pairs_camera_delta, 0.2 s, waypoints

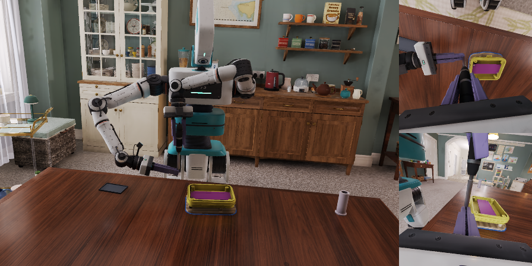R -109 182 1508, 96 24 11, 4 29 -96, 3. L -92 46 1462, 3 100 -4, 98 -2 22, 30. Base. Camera 718, 4 -96 -29

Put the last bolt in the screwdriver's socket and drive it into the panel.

R: position x=+0 y=-2 z=-1 rotation rx=+0.0 ry=+0.1 rz=-0.6 grip=-2 | L: position x=-1 y=-1 z=+0 rotation rx=+0.1 ry=+0.1 rz=+0.2 grip=-30
